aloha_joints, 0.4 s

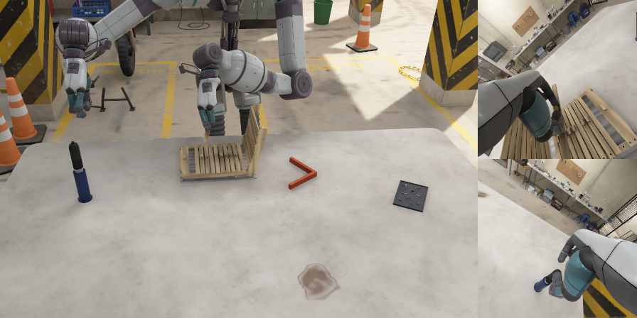R joints -30 43 58 124 54 -76 15, 342 -682 298, 4 0 -100, 91 -41 4, 14, tips 24 34 133, 26 83 135, 8 54 93. L joints 34 -1 -74 116 -11 -102 46, 371 -277 168, 9 8 -99, -91 41 -5, 4, tips 24 -39 133, 27 -73 135, 9 -56 79. Torso joints 561. Base. Camera 1711 -815 966, -75 37 -54, 44 90 0
[0.588, -0.021, -1.289, 2.020, -0.187, -1.784, 0.809, 0.04, 0.024, -0.039, 0.133, 0.027, -0.073, 0.135, 0.009, -0.056, 0.079, -0.523, 0.750, 1.015, 2.165, 0.942, -1.334, 0.263, 0.12, 0.024, 0.034, 0.133, 0.026, 0.083, 0.135, 0.008, 0.054, 0.093, 0.561, 0.000, 0.000, 0.000]

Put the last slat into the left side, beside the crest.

[0.660, -0.075, -1.490, 1.824, -0.197, -1.773, 1.151, 0.00, 0.025, -0.044, 0.132, 0.028, -0.068, 0.134, 0.009, -0.055, 0.079, -0.522, 0.748, 1.021, 2.167, 0.947, -1.333, 0.261, 0.12, 0.024, 0.033, 0.133, 0.025, 0.083, 0.136, 0.009, 0.054, 0.092, 0.560, 0.000, 0.000, 0.000]
